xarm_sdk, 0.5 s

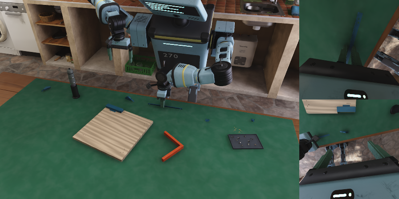R 361 -286 277, 0 0 -100, 0 -100 0, 110. L 373 -35 15, 0 0 -100, -100 -2 0, 14. Base. Camera 1448 209 889, -76 -23 -60, -28 96 -1
right.set_servo_cartesian([360.8, -286.0, 277.4, -179.9, -0.1, 0.0])
right.set_gripper_position(850)
left.set_servo_cartesian([372.6, -35.3, 14.7, -179.8, -0.1, -88.8])
left.set_gripper_position(112)
base.move(0.0, 0.0, 0.0)

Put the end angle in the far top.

left.set_servo_cartesian([372.6, -35.1, 14.6, -179.8, 0.0, -88.8])
left.set_gripper_position(65)
